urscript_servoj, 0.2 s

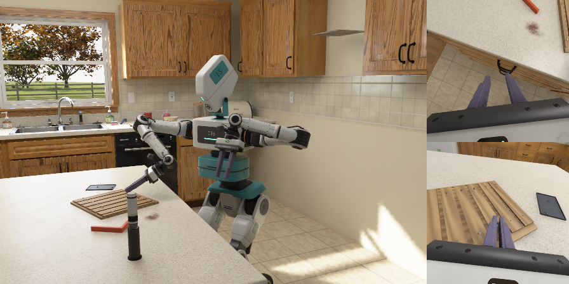R joints 105 22 -129 113 48 -96 -40, 535 -247 42, 63 -57 -53, -67 -74 0, 6. L joints 103 69 -79 132 -93 93 62, 419 268 171, 42 0 -91, 0 -100 0, 40. Torso joints 229. Base. Camera 1758 1255 594, -78 -60 -16, -61 79 -1
servoj([1.8272, 0.3795, -2.2528, 1.9779, 0.8407, -1.6834, -0.6960]) # right
rq_move(243) # right
servoj([1.7978, 1.2121, -1.3719, 2.3072, -1.6255, 1.6211, 1.0830]) # left
rq_move(176) # left
set_torso([0.229])
set_base([0.000, 0.000, 0.0000])

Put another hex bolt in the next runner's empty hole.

servoj([1.8250, 0.3794, -2.2543, 1.9726, 0.8379, -1.6795, -0.6982]) # right
rq_move(255) # right
set_base([0.000, 0.000, 0.0003])
